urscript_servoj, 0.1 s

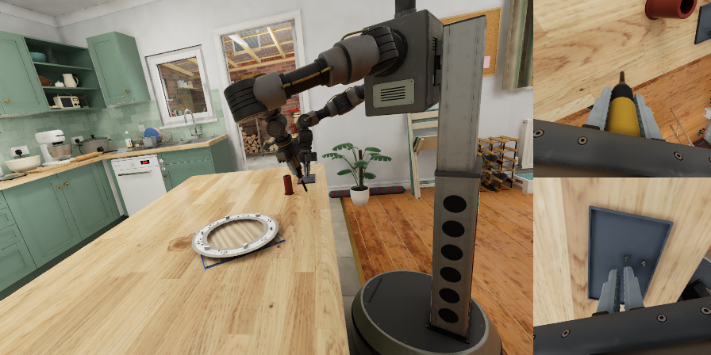R joints 66 11 -87 59 -70 -13 -9, 567 -105 30, -1 12 -99, -62 -78 -9, 7. L joints 73 50 -89 121 -67 -4 -23, 405 217 162, -6 -36 -93, 1 -93 36, 30. Torso joints 805. Base. Camera -186 1061 440, 65 -71 -28, -76 -63 -15
servoj([1.1476, 0.1937, -1.5270, 1.0243, -1.2302, -0.2328, -0.1534]) # right
rq_move(238) # right
servoj([1.2762, 0.8751, -1.5511, 2.1100, -1.1611, -0.0693, -0.4084]) # left
rq_move(185) # left
set_torso([0.805])
set_base([0.000, 0.000, 0.0000])

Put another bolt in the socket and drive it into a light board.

servoj([1.1437, 0.1503, -1.4955, 0.9468, -1.2957, -0.2772, 0.0656]) # right
rq_move(235) # right
servoj([1.3004, 0.9837, -1.5700, 2.1864, -1.2048, -0.0726, -0.4249]) # left
rq_move(252) # left
